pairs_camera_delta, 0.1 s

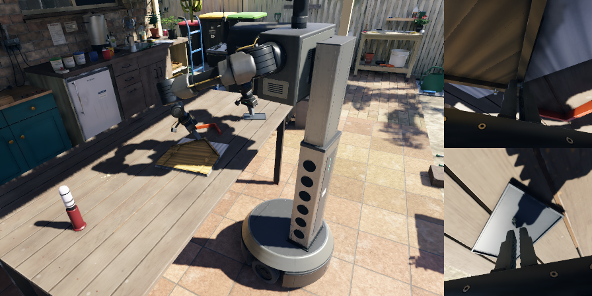R 200 -234 1812, 26 70 66, -66 -37 65, 7. L -133 -63 1514, 46 66 59, -36 -47 81, 6. Base. Camera 767, -4 -86 -51

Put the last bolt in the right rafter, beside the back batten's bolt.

R: position x=+1 y=+8 z=+5 rotation rx=+0.0 ry=+0.4 rz=+0.3 grip=+1 | L: position x=-1 y=+1 z=+1 rotation rx=+0.3 ry=+7.7 rz=+4.9 grip=-6 | base forward=+0 left=+0 turn_left=+0.0
